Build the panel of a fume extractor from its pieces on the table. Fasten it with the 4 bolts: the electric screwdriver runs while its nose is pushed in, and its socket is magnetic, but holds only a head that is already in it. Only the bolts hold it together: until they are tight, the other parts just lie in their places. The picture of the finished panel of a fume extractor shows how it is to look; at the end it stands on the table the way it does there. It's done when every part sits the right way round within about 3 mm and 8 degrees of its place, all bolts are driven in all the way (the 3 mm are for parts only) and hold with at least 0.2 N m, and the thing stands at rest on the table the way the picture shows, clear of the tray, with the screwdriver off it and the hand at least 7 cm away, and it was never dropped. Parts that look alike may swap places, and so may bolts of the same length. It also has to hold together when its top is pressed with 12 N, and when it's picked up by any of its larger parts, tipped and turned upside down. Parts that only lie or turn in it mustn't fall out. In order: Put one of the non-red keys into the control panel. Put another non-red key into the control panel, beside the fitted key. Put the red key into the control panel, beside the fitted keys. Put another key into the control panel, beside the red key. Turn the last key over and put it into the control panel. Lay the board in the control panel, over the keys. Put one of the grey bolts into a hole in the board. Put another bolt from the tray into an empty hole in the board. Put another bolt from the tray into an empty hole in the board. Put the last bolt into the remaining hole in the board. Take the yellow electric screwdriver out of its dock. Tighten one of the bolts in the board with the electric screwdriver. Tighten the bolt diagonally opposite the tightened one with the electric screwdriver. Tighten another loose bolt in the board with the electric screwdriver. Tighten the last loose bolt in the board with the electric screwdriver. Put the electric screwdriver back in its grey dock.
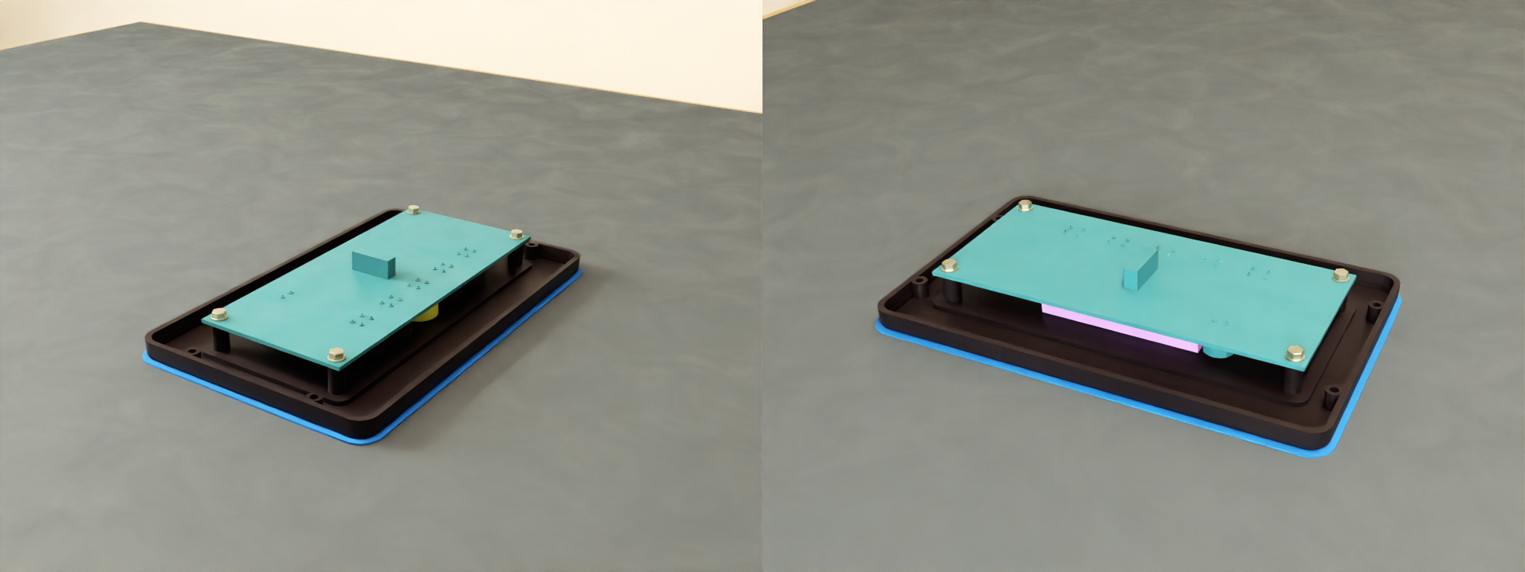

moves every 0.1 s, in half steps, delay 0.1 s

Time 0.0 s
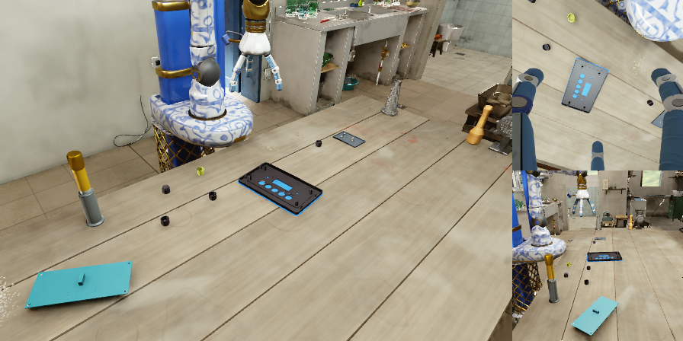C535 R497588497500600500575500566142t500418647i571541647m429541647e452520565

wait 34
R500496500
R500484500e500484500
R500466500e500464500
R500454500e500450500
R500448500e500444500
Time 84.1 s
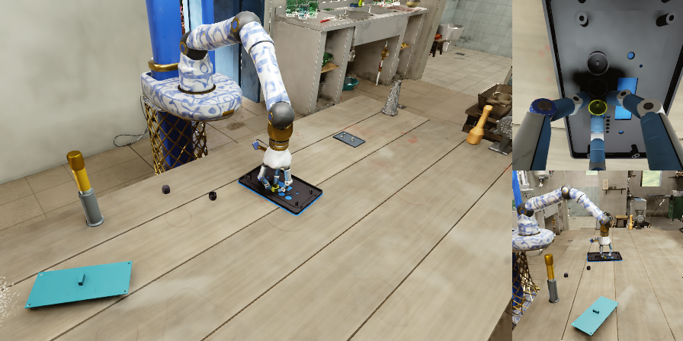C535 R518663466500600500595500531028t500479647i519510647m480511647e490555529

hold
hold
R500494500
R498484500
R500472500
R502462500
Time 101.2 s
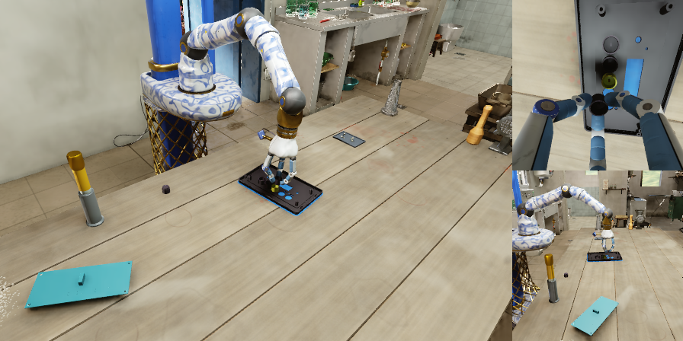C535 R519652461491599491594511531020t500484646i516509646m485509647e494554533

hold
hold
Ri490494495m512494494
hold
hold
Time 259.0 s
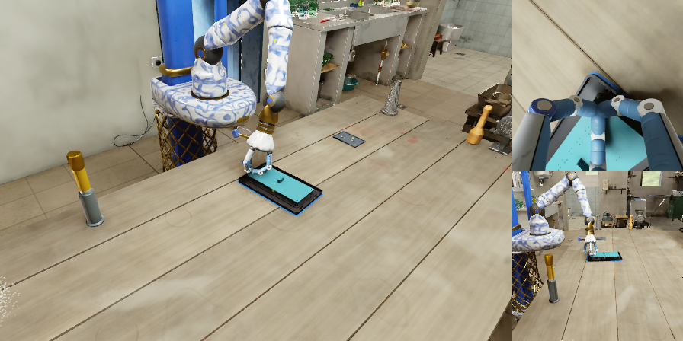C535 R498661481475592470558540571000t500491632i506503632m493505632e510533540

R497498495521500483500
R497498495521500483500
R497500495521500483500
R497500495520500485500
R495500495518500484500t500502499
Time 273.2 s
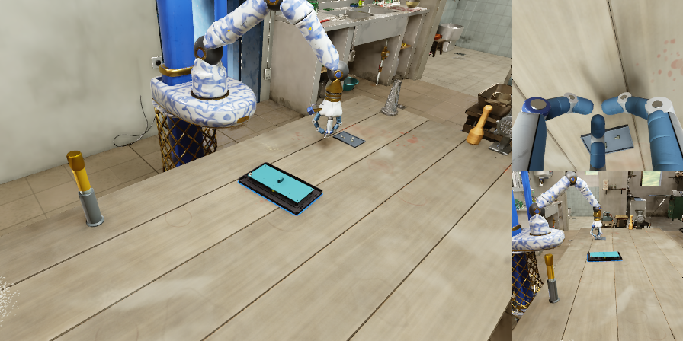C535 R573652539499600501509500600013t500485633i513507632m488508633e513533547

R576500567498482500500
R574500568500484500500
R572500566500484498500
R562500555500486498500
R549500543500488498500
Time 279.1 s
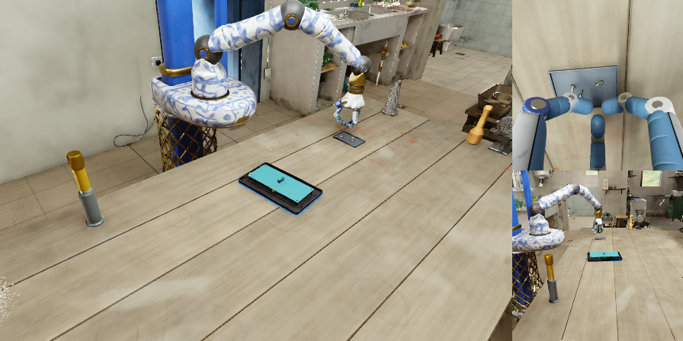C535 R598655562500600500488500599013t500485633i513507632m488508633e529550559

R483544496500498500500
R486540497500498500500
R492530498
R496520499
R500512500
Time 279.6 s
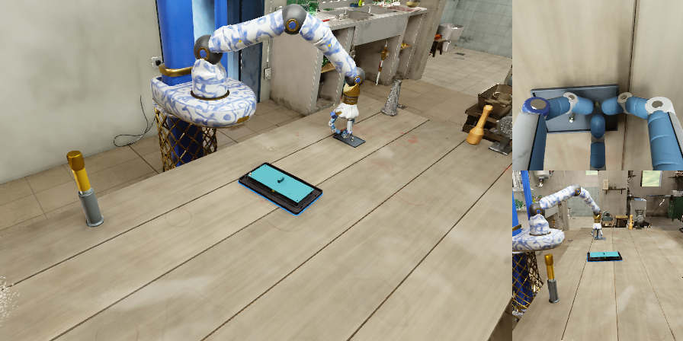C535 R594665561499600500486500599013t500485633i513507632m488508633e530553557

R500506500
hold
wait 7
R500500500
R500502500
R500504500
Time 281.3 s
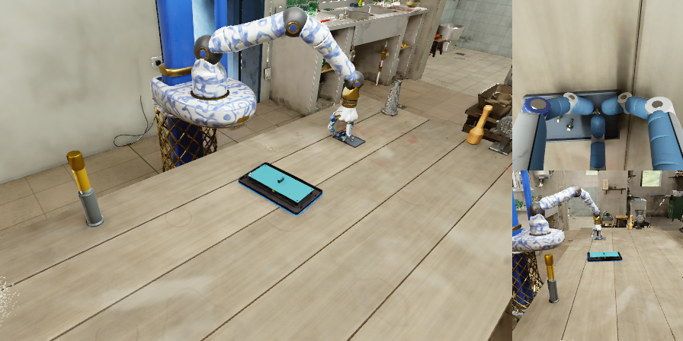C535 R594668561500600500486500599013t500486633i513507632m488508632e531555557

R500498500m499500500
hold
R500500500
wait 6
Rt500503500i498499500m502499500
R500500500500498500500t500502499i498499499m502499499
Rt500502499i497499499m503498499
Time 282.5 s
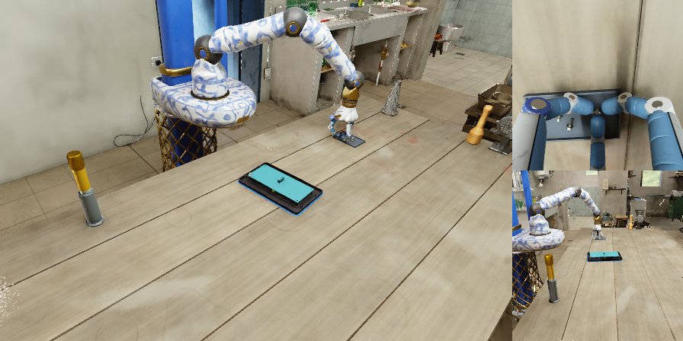C535 R594668561500600500486500599013t500486633i513507632m487507632e531555557

R500500500t500502499i497499499
R500502502i498499499m502499499
hold
Ri499499500
Rm501499500
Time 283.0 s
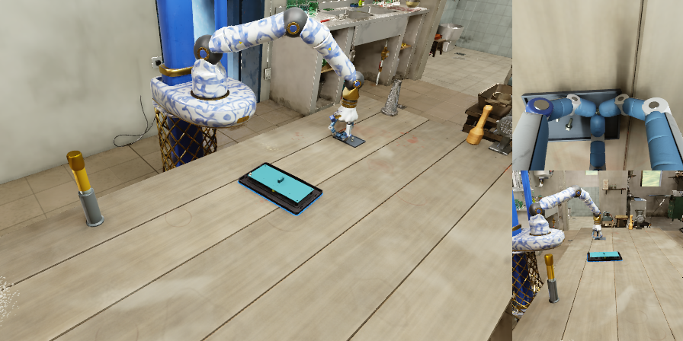C535 R594668562500600500485500599006t500489631i510506631m490506631e531555557

hold
Rt500501500
hold
hold
Ri498499499m502499499
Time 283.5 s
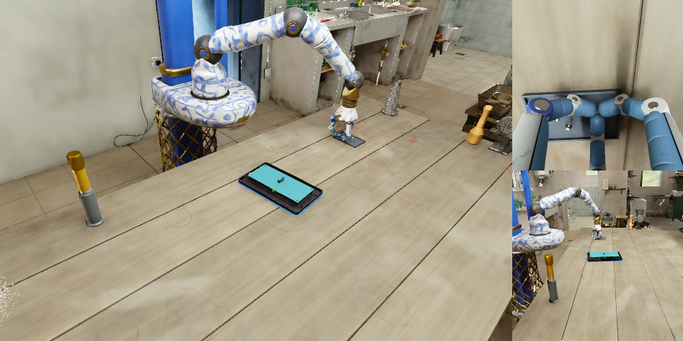C535 R594668562500600500485500599005t500490631i509505631m491505631e531555557

hold
Rt500501500
Rt500503498i496498497m504498497
Rt500505497i494497496m506497496
Rt500504498
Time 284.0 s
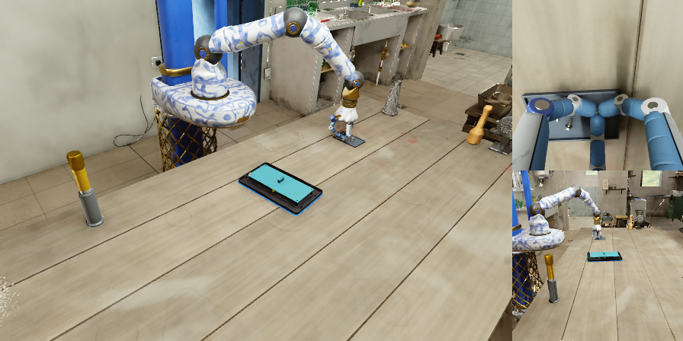C535 R594668562500600500485500599004t500490631i509505631m491505631e531555557

Rm505498497
hold
hold
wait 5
Ri494496496
hold
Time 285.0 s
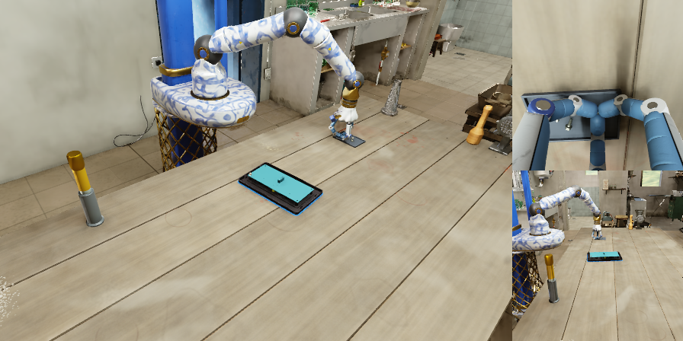C535 R594668562499600500485500599003t500491631i508505631m492505631e531555557

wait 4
Ri495497496
R500498498m504498498
R500490498
R500482498
R499472498m504499498
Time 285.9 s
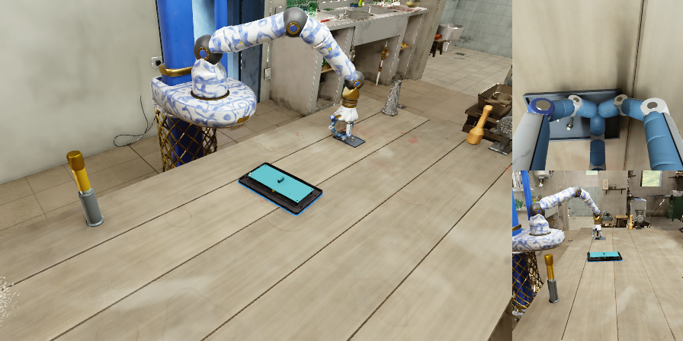C535 R594668561500600500485500599003t500491631i508505631m492505631e531555557

R495464495500502500500
R489460487500510500500i495497497
R481464477500520500500
R471474462500530500500t500502499
R458482446500540500500
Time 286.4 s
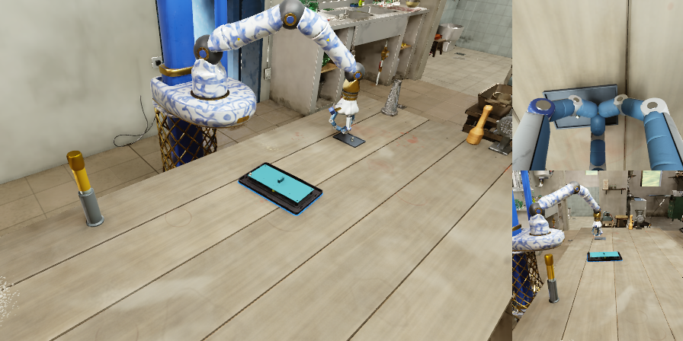C535 R593660559500600500490500599003t500491631i509505631m492505631e527547556

R449490431500550500500i495497496
R445498424500554502500
R442502421501556502500
R443504424502556500500
R441502425500558500500
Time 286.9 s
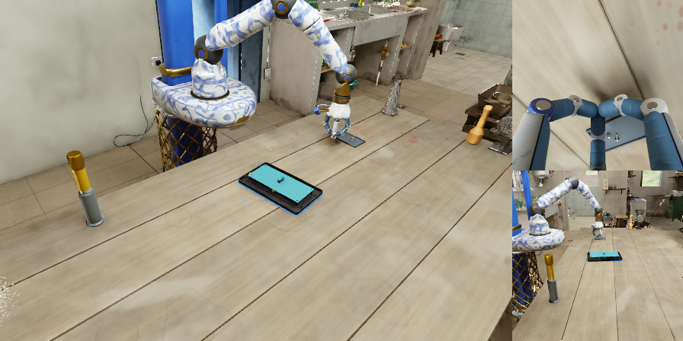C535 R579657541500600500537500593003t500491631i509505631m492505631e520539550

R438502427500558502500
R439502425500556502500
R437502422500556502500
R438500418500556500500
R441502417500556500500
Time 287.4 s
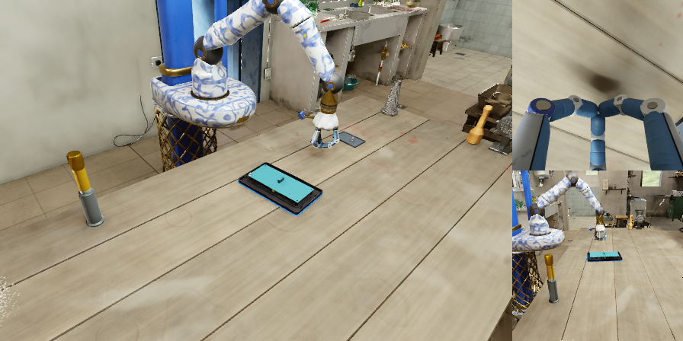C535 R562658520500600500579500561003t500491631i509505631m492505631e513534542

R447504425500552502500
R454504439500546502500e490502483
R469508461500530500500
R485514480500516500500
R493526488498508501500
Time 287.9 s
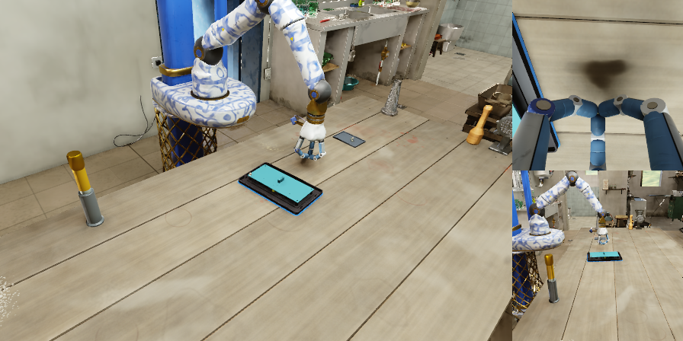C535 R550659503500600501598500522003t500491631i509505631m492505631e508534536

R495538488498506500500
R494538490500506500500
R496530493500504500500
R499520498i494496495
R502510499
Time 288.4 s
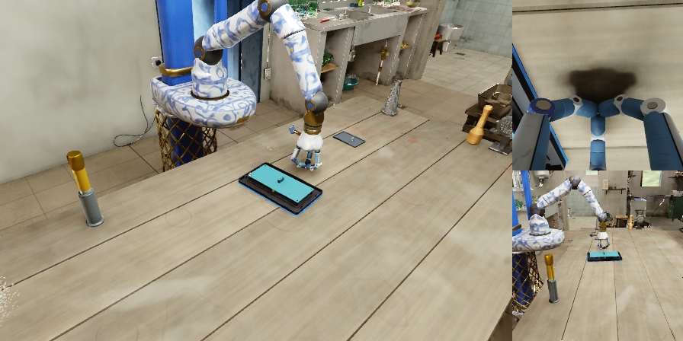C535 R548667500499600500599501515003t500491631i509505631m492505631e511540533

R502504499
R500502500i495497496
Rt500501500i497498498m502499499
Rt500499500i500500501m499500500
Ri501501500
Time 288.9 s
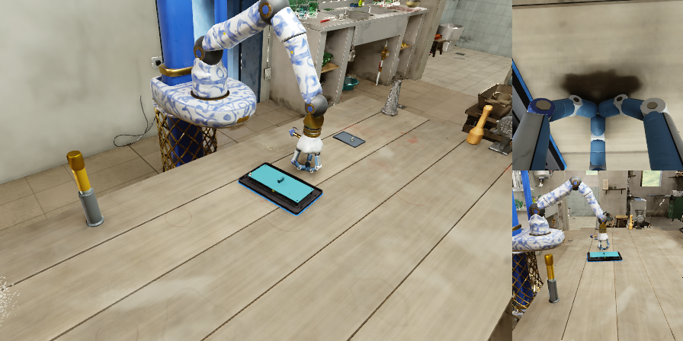C535 R548669500499600500599501516003t500491631i509505631m492505631e511541532

Rt500498500i502501500m498501500
Rt500498500i502501499m498502500
Rt500497500i503501500m497502500
Rt500497500i502501500
Rm498501501
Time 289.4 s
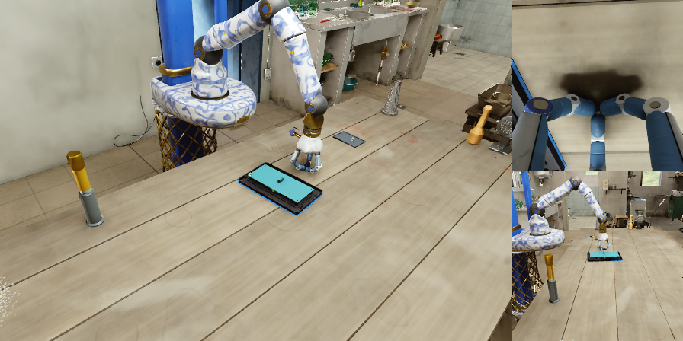C535 R548669500499600500599501516009t500488632i511506631m489506631e511541532

R500496500t500498501i501501501
R500490502
R503484503498490501500m499500501
R505478503493476502500
R511474507488458507500
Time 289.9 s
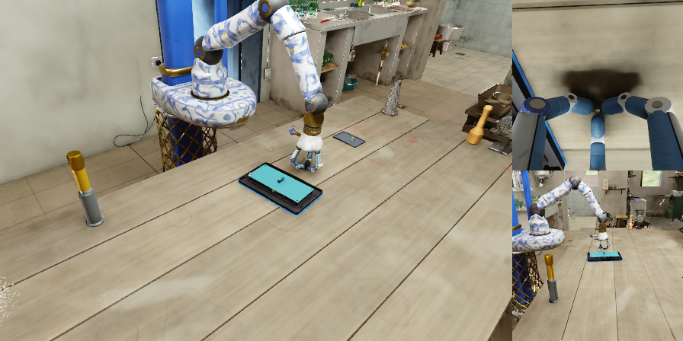C535 R548668500499600500599501516013t500485632i513507632m488507632e511540533

R512476509483442512500
R514478512482430516500
R514478510481426520500
R514480510482428522500
R516480510483432525500
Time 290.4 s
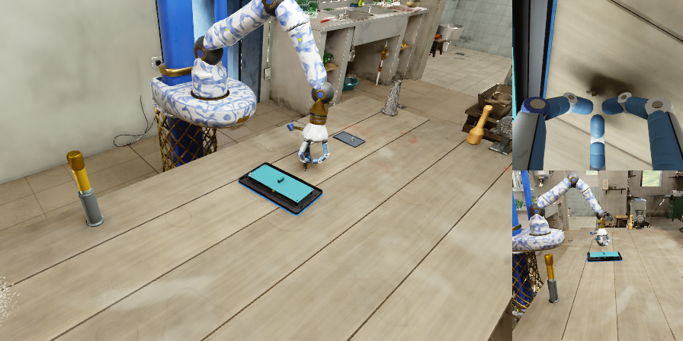C535 R551661501493598483574517565014t500485633i513507633m487507633e514536543

R513482507486446523500e518498542
R509486506489460518500
R503492503495478511500
R500496500499492504500
hold
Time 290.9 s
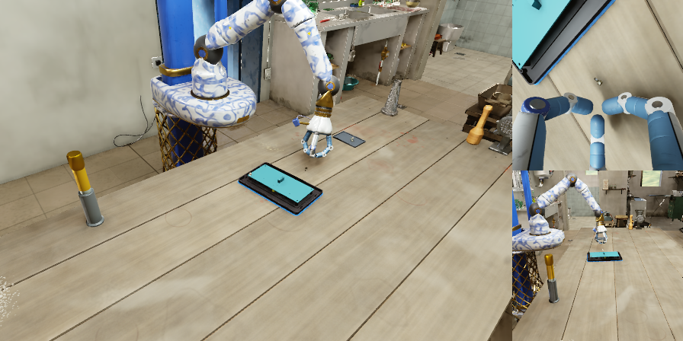C535 R554657503487594468535534587014t500485633i513507633m487507633e517535551

hold
hold
hold
R500500500
hold
hold
hold
hold
R500500500
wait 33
R497504497
R493512496
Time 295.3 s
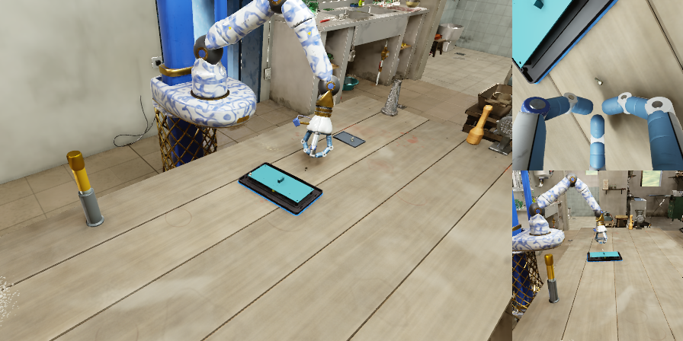C535 R554657503487594468534534588014t500485633i513507633m487507633e517535551

R485520492
R482524489
R482528489500498500500
R484528490
R489524493
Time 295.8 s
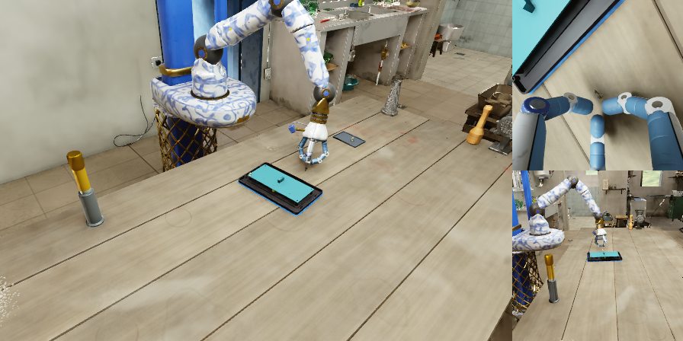C535 R550663501487594468533534588014t500485633i513507633m487507633e519538549

R493520496
R497512497
R498508500
hold
hold
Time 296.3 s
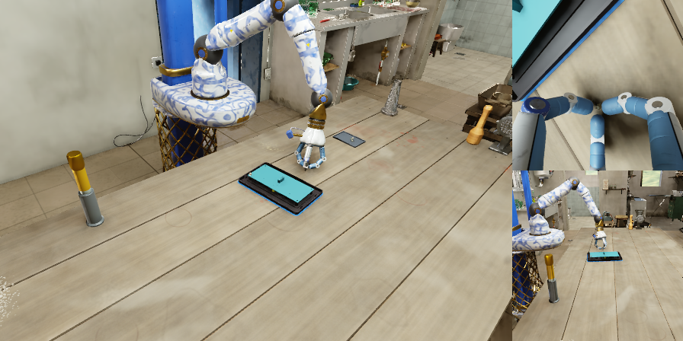C535 R549667500487594468533534588014t500485633i513507633m487507633e520541548

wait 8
R498502500
R498504500
R498504500
R500504500
R500504502
R500500500m499501500
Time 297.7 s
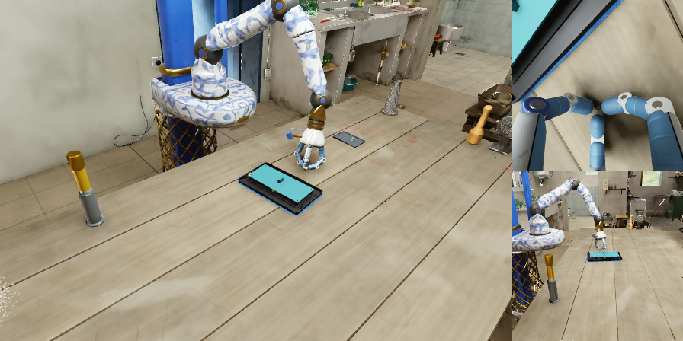C535 R548668500487594468533534588014t500485633i513507632m487507633e521541548

Ri501501500
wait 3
Rm499501501
hold
hold
Rm499502501
hold
Rt500504500i496498500m503499500
Rt500502499i498499499m503499499
Rt500502499i497499499m503498499
Rt500502499i498499499m503498499
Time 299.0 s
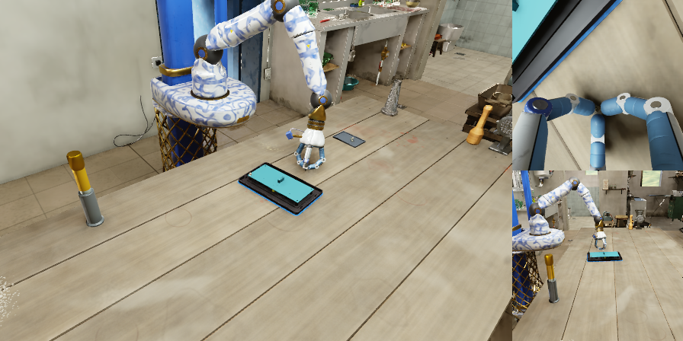C535 R548668500487594468533534588010t500487632i511507632m489507632e521541548

hold
hold
Ri499499500
Rt500501500i499499500
R498502501t500499501i500500501m499501501
hold
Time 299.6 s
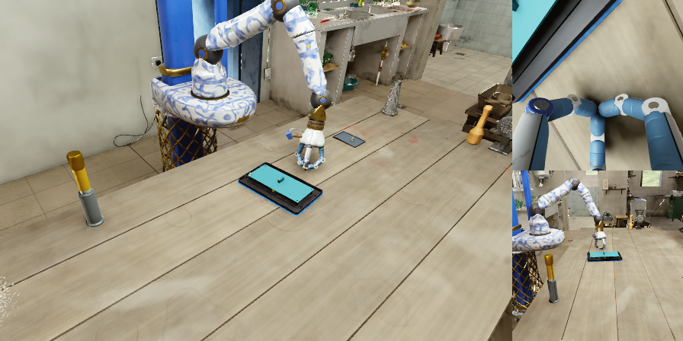C535 R548668500487594468533534588005t500490631i509505631m491505631e521541548

R500502500
Rm499500501
Rt500500501
Ri501501501
hold
R498502500m499501502
hold
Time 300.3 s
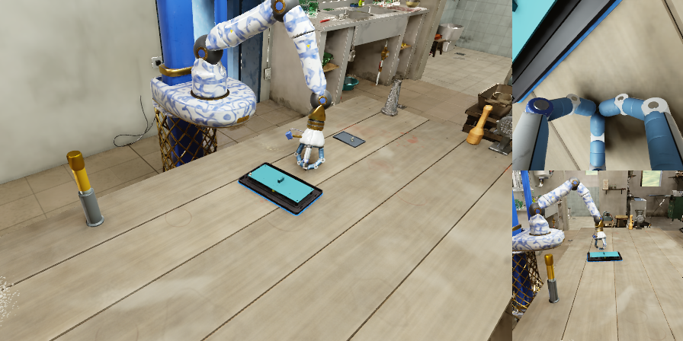C535 R548668500487594468533534588006t500489632i510505632m490505632e521542548

hold
Ri501501501
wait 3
Ri499499501m501500501
Ri496498501m504498501
Ri496498500m504498500
Rt500501499i499500499m501500499
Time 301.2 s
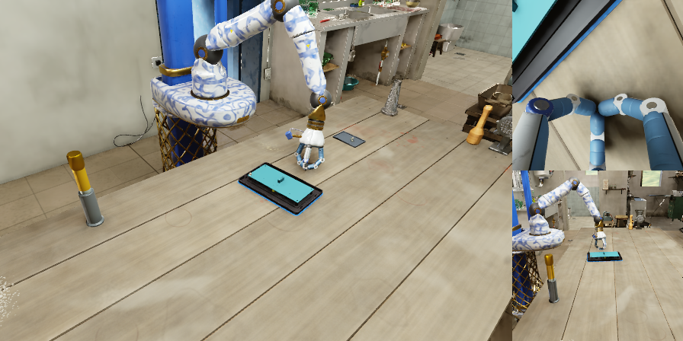C535 R548668500488594468533534588005t500488633i509505633m491504633e521541548

Rt500503498i497499497m503499497
Rt500504497i496498496m504498496
Rt500503498
R499498498t500502499i497498498
R499492498t500502500
R500488498i496497497m504498497
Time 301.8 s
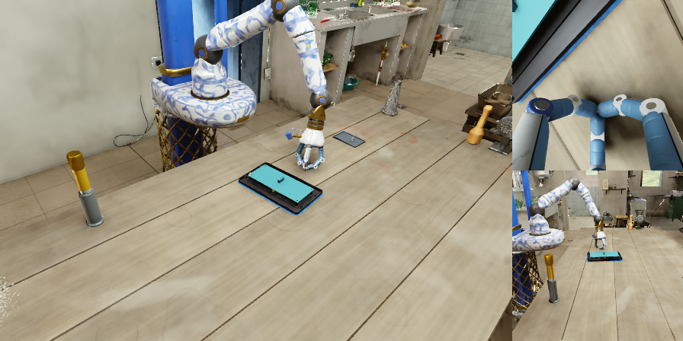C535 R548668500487594468533534588003t500490631i508505632m492504632e521541548

R500488500t500503499i495497497m505497497
R500492500i495497496m505497496
R498494500t500505497i494497497m506497497
R498496500502500499500i494497496m506497496
R500496500507500498500
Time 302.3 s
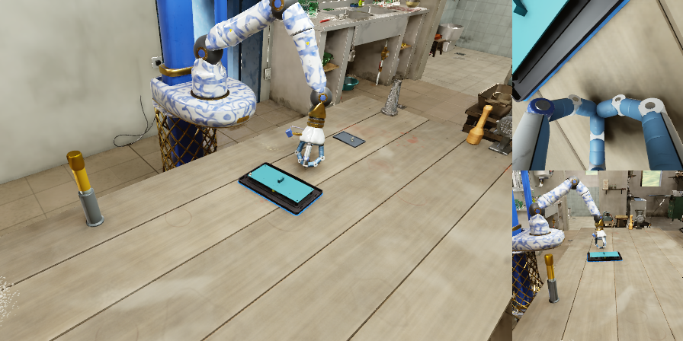C535 R548666500487594468533534588001t500490632i507503631m493504631e519540548

R500496500516500494500t500505496
R500496500523500491500
R497496497530500489500
R497496497536500487500
R499496496541500484500
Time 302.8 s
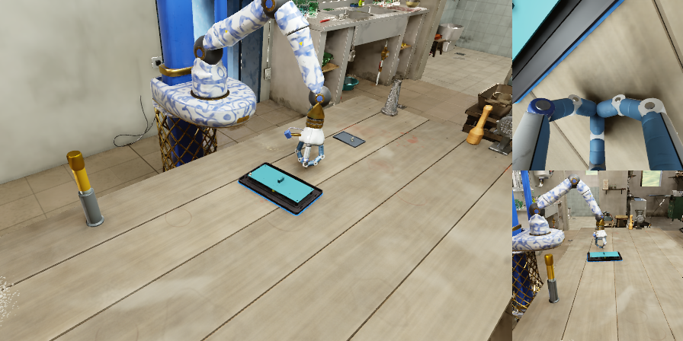C535 R548665500492598481535521591001t500490633i507503632m493504632e512538536

R499496496541500484500
R499498496539500485500
R499500496535500484500
R497504497528500486500
R497504497521500491500
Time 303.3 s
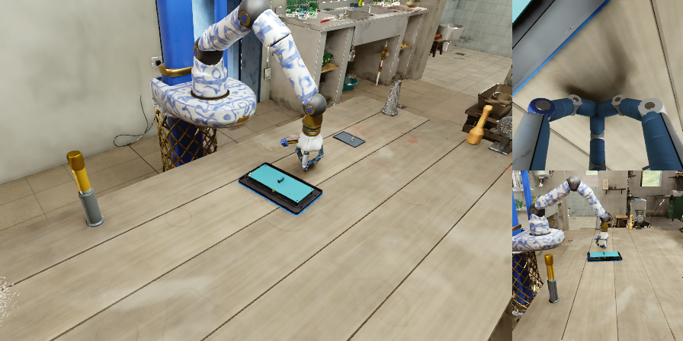C535 R548664500505599514535485592001t500490632i507503632m493504632e495543515

R498504500514500495500
hold
hold
hold
hold
